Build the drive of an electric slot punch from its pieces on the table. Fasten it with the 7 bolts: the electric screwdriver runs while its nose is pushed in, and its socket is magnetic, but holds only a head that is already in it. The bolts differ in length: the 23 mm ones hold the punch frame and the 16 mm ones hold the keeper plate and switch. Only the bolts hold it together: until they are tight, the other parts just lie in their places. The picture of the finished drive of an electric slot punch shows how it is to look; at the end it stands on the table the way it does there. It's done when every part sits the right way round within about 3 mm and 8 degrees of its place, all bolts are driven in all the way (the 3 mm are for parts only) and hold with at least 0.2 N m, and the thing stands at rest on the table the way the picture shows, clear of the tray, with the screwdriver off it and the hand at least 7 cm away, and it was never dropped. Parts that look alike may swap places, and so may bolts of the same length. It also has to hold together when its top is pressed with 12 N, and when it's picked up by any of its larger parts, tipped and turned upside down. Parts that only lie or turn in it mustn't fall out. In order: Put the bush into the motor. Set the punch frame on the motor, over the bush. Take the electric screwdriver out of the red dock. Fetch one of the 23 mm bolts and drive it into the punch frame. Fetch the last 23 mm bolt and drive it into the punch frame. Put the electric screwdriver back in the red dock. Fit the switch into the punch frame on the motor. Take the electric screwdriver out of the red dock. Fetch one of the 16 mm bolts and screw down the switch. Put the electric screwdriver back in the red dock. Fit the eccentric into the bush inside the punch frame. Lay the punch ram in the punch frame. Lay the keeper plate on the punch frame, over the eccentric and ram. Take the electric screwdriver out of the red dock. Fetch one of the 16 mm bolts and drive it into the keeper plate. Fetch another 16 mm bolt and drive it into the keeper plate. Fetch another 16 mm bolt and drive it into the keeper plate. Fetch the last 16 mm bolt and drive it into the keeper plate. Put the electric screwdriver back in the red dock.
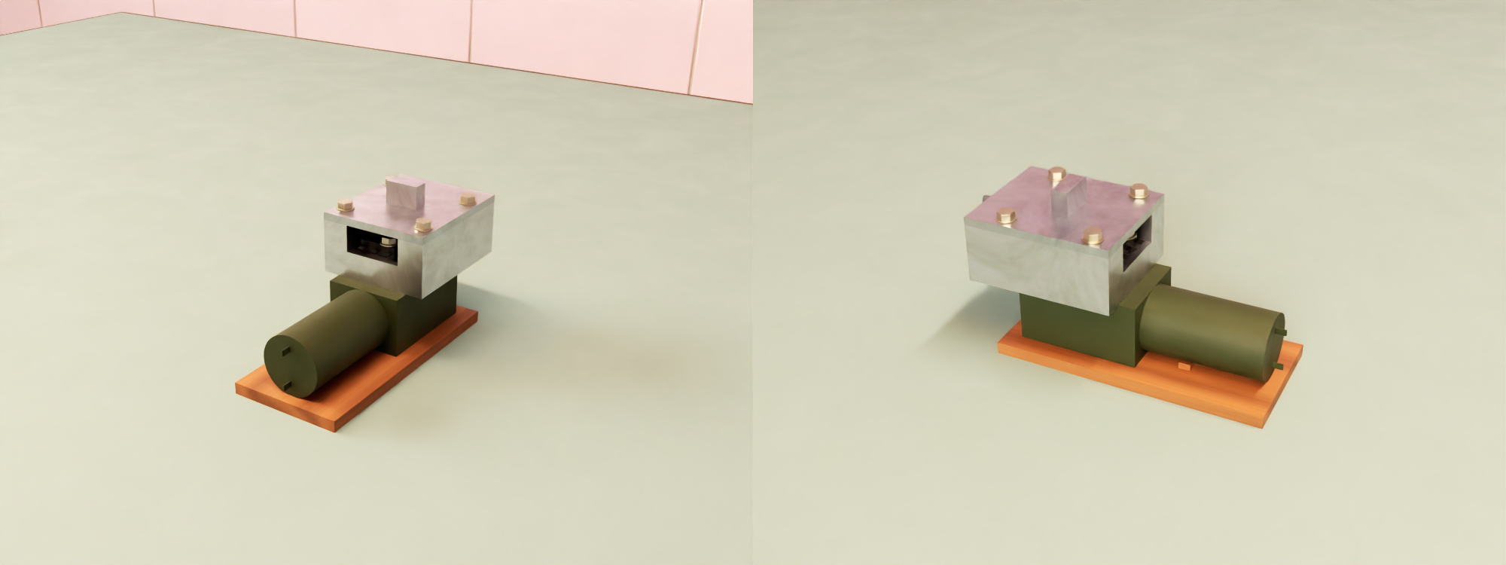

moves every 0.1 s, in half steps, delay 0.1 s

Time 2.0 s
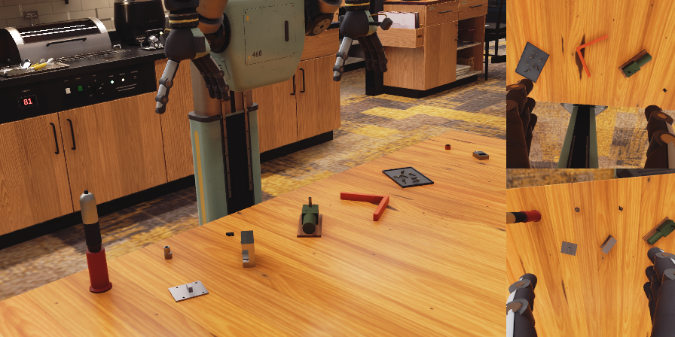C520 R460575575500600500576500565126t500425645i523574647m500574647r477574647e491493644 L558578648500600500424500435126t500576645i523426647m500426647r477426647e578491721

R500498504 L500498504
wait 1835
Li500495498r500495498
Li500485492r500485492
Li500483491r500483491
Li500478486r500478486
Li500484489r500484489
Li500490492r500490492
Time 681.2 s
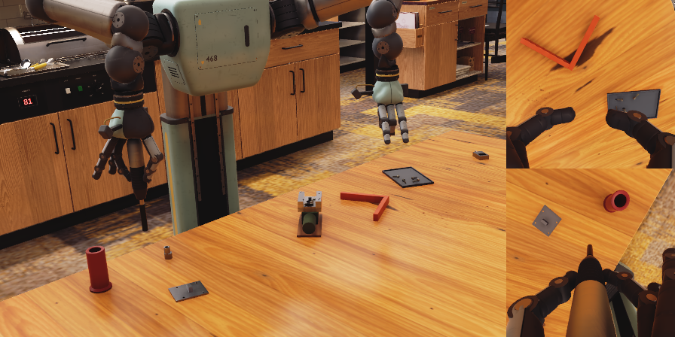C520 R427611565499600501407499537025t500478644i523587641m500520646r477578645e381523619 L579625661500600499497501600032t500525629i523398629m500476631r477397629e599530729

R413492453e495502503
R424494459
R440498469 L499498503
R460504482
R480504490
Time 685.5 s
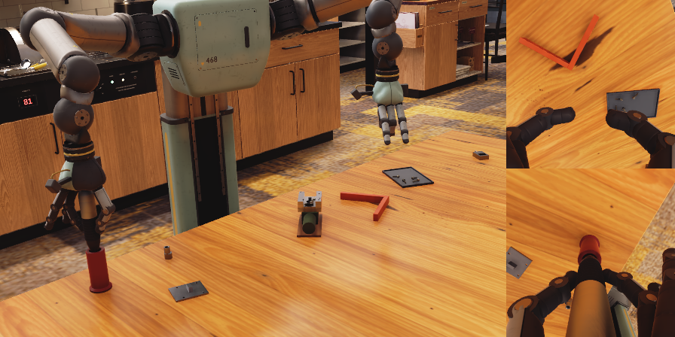C520 R405633552499600500407499537025t500478644i523587641m500520646r477578645e376538617 L579625660500600500497500600032t500525629i523398629m500476631r477397629e599530728

R500506504
R501500502
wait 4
R501498502t500521491m500467483
Rt500507498m500488496
Rt500499500m500500501
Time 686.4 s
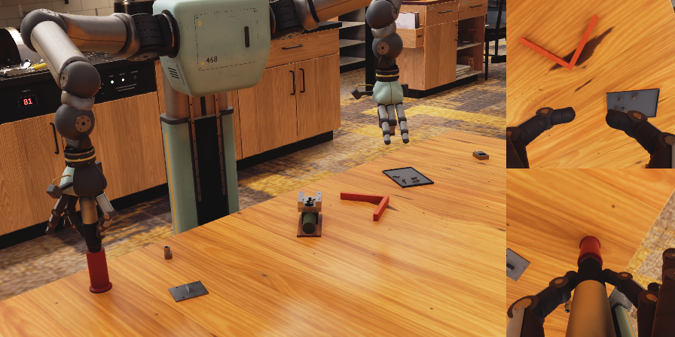C520 R405635552499600500407499537025t500478644i523587641m500520646r477578645e377539617 L579625661500600500497500600032t500525629i523398629m500476631r477397629e599530728

Rm500501500
Rt500499500
Rm500500499
Rt500497500m500501500
Rt500493500i500505497m500507500r500508496
Rt500489500i500508494m500512499r500516491
Rt500488500i500508494m500512499r500517490
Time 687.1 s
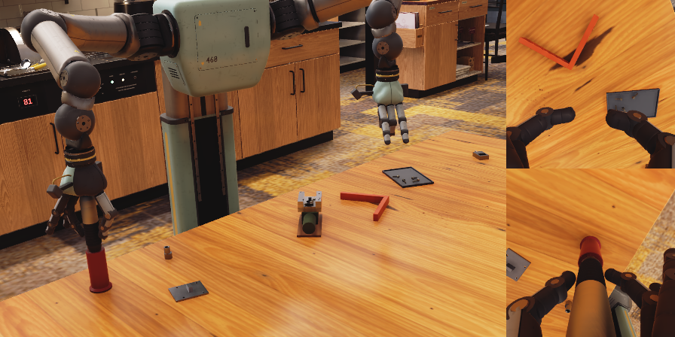C520 R405635552499600500407499537037t500472645i523589640m500526647r477582643e377539616 L579625661500600500497500600032t500525629i523398629m500476631r477397629e599530728

Rt500492500i500508494m500508500r500515490
Rt500496500i500508493r500510492
Ri500506495m500501500r500506495
Ri500503497r500504497
Ri500504496
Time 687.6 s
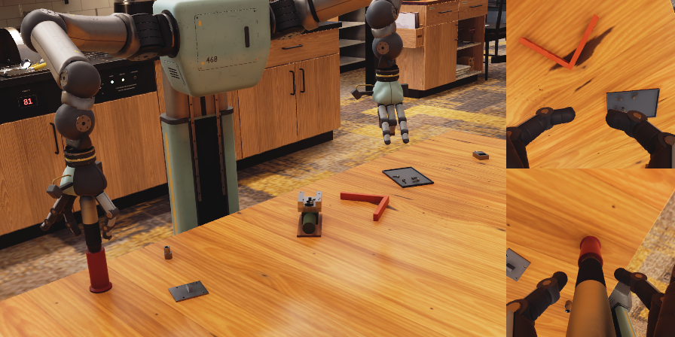C520 R405635552499600500407499537056t500463645i523599632m500536646r477602629e377539617 L579625661500600500497500600032t500525629i523398629m500476631r477397629e599530728

R500496504
R500492504
R499490498
R498490492
R492492479
R485494465
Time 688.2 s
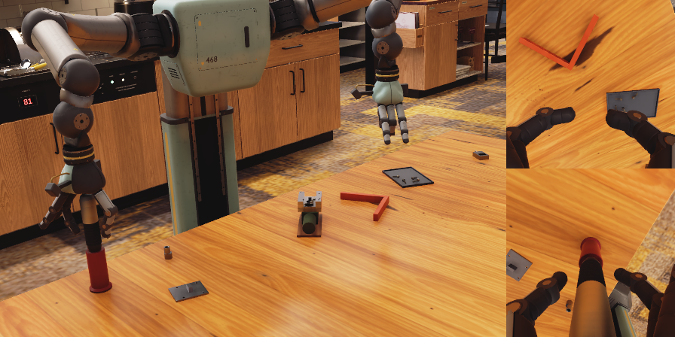C520 R405634551500600500407499537056t500463645i523599632m500536646r477603629e377539616 L579625661500600500497500600032t500525629i523398629m500476631r477397629e599530728

R481496456
R482496453
R484496463
R489496477
R495496489
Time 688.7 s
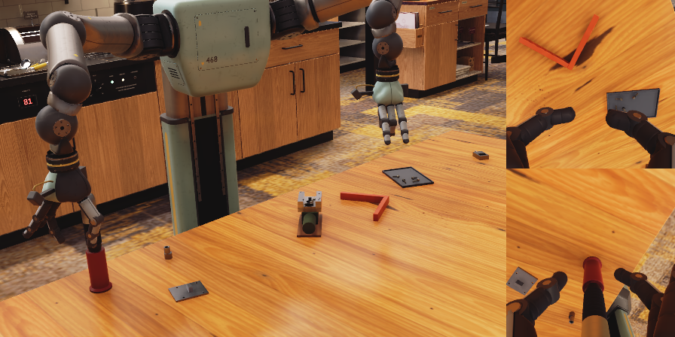C520 R400633539500600501407499537056t500463645i523599632m500536646r477603629e389541611 L579625660500600500497500600032t500525629i523398629m500476631r477397629e599530728

R499498498
R499498503
hold
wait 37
Lt500504504m500496504
Lt500517514m500483513
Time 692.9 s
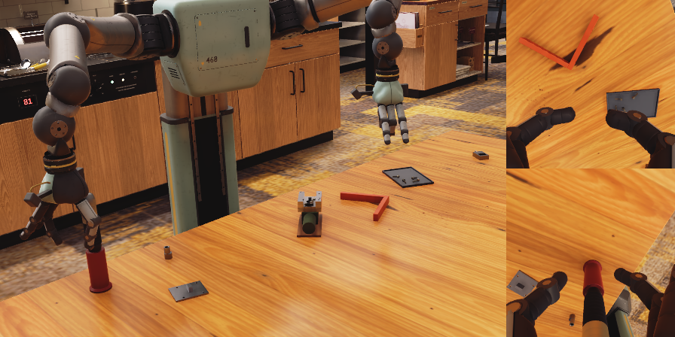C520 R400633538500600500407499537056t500463645i523599632m500536646r477603629e391541610 L579625661500600500497500600032t500526629i523398629m500476631r477397629e599530728

Lt500536517m500465516
Lt500543511m500462511
Lt500530504m500469503
Lt500518499m500483499
Lt500509498
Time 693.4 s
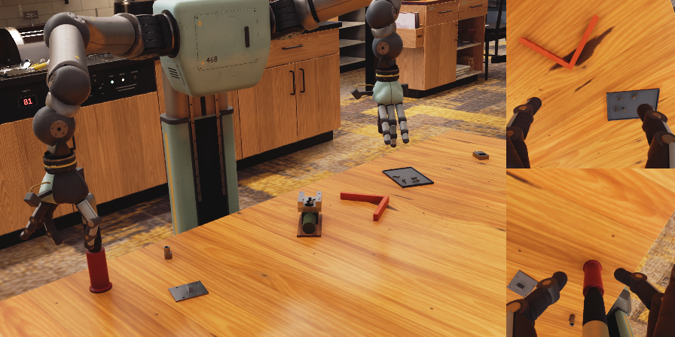C520 R400633538500600500407499537056t500463645i523599632m500536646r477603629e391541610 L579625661500600500497500600122t500570647i523398629m500430648r477397629e599530728

hold
Lt500502499
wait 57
R500492504
R502486504
R504468509500504500500t500503500i500504497m500497500
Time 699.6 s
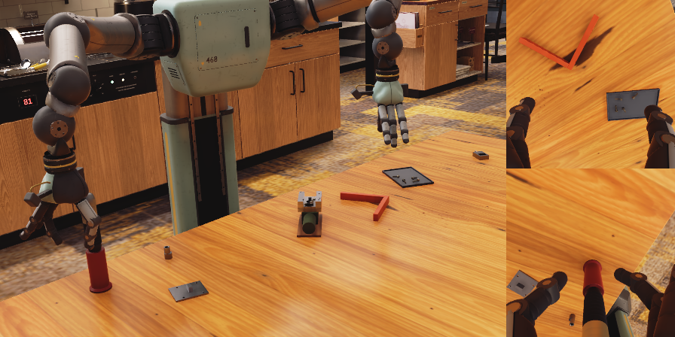C520 R400633538500600500407499537056t500463645i523599632m500536646r477603629e391541610 L579625661500600500497500600126t500575645i523398629m500426647r477397629e599530728

R507444514500506500500t500507500m500493500
R512422521500506500500t500510500m500490500
R518408527500508500500t500512500m500489500
R525400533500508500500t500504499m500495499
R527402533501508502500t500513497i500497503m500481495r500498502e501444515
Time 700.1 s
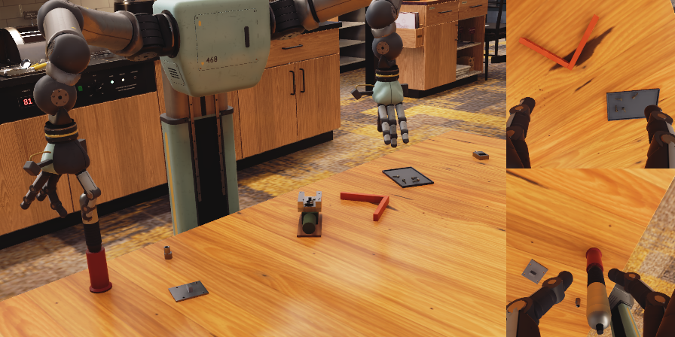C520 R402617541500600500409500542038t500471645i523602629m500527646r477602629e387533613 L579625661500600500497500600126t500575645i523398629m500426647r477397629e599530728

R533418540501510502500t500522492i500494505m500468486r500495504
R541446551500510500500t500528488i500494505m500462480r500493506
R548480563502508499500t500495503i500503497m500512506r500502498e478472524
R553508572502508499500m500521510
R559524580500508500500
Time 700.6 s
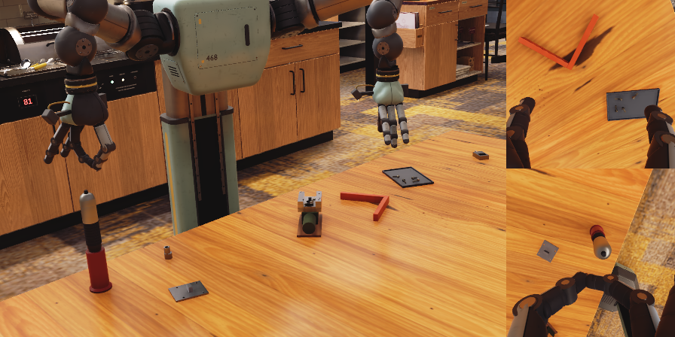C520 R412600553499600500413500550000t500488641i523598633m500502638r477599633e381520620 L579625661500600500497500600126t500575645i523398629m500426647r477397629e599530728

R562528581500508500500r500504496
R561538579502510499500
R550550567502510499500
R539568552501508497500e503520492
R528586540501508497500
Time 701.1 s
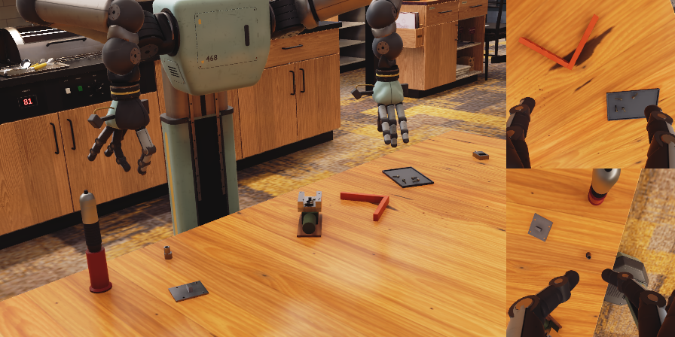C520 R428610574499600500418499557026t500477645i523603629m500521647r477600632e375525622 L579625661500600500497500600126t500575645i523398629m500426647r477397629e599530728

R522596532500508500500
R519600526500508500500
R518602524499508498500e513556476
R518598523499508498500e509566478
R514586520499508498500e512562483
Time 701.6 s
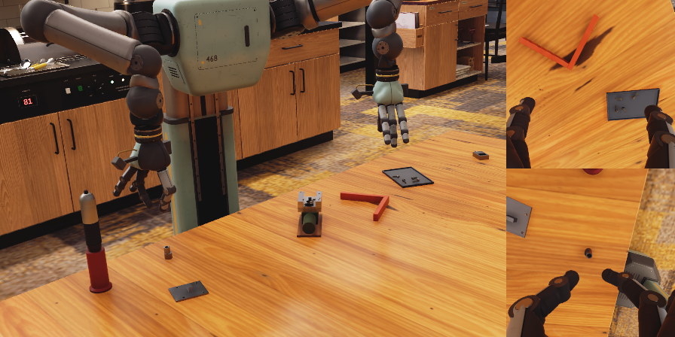C520 R435636582499600500423499563027t500477645i523603629m500521647r477600632e377535617 L579625661500600500497500600126t500575645i523398629m500426647r477397629e599530728

R509570514e512552488
R505548506499502498500
R502526504
R501510502
R500502500
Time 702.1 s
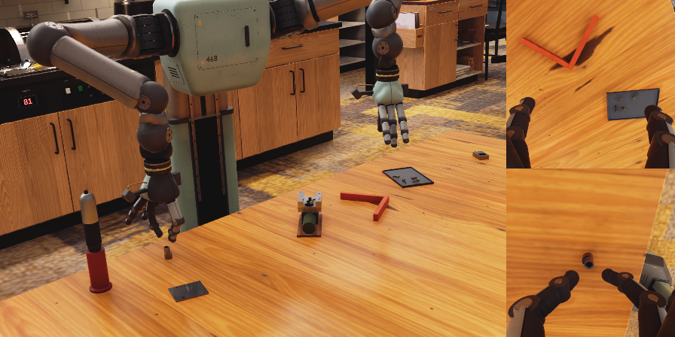C520 R437654585499600500425500566027t500477645i523603629m500521647r477600632e379546614 L579625661500600500497500600126t500575645i523398629m500426647r477397629e599530728

hold
R499498503
hold
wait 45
R501498502500502500500
R501498502500508500500
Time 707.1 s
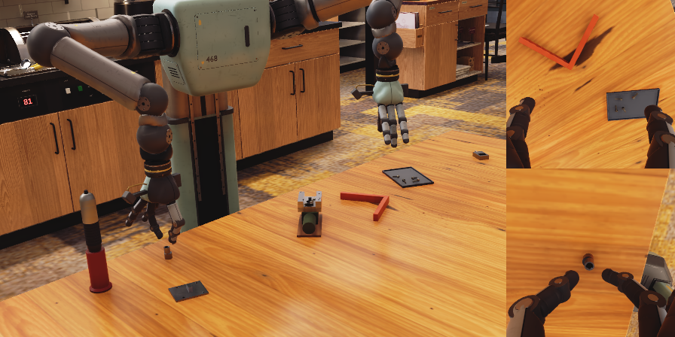C520 R437654585500600500425500566027t500477645i523603629m500521647r477600632e379547614 L579625661500600500497500600126t500575645i523398629m500426647r477397629e599530728

R500498500500516500500
R500500500500536500500
R501500502500558500500
R501502502500574500500
R500502500500582500500
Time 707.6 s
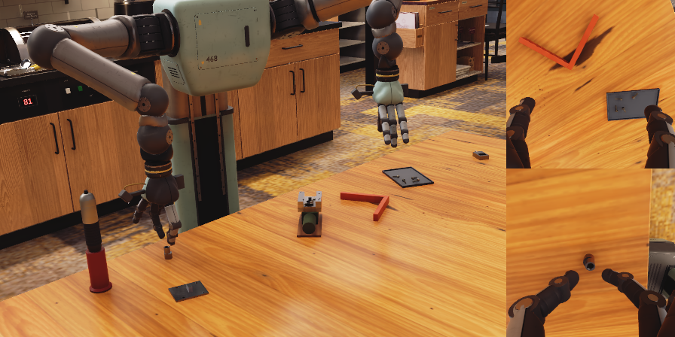C520 R438654584500600500446500584027t500477645i523603629m500521647r477600632e379548614 L579625661500600500497500600126t500575645i523398629m500426647r477397629e599530728

R500502500500584500500
R501502502500586500500e505506497
R501502502500586500500
R501504502500580500500
R500510500500564500500
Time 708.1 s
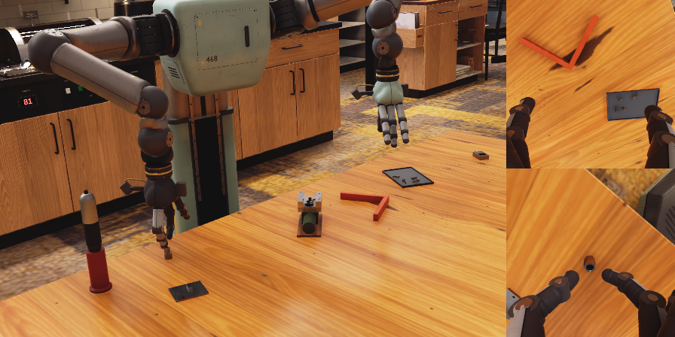C520 R438656584500600500524500597027t500477645i523603629m500521647r477600632e379551614 L579625661500600500497500600126t500575645i523398629m500426647r477397629e599530728

R502516499500546500500
R501520502500528500500
R499520503500512500500
R497512504
R499504503
